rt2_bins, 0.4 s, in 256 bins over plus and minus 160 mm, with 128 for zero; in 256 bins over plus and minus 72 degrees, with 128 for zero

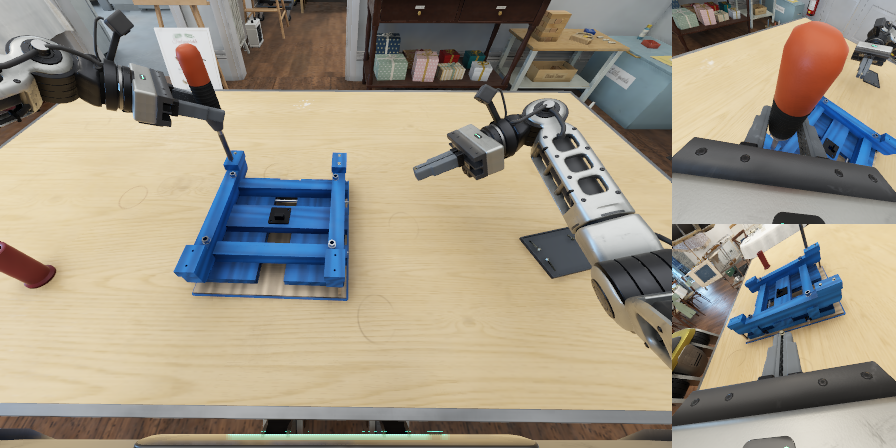R 494 -160 127, -15 91 -39, 97 6 -23, 2. L 577 226 205, 43 -76 -48, -87 -50 0, 36. Base. Head 0 52. Camera 114 0 453, 62 0 -79, 0 -100 0

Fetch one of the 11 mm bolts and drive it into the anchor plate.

0 142 171 133 150 111 132 254 128 127 128 128 128 128 194 128 128 128 128 128
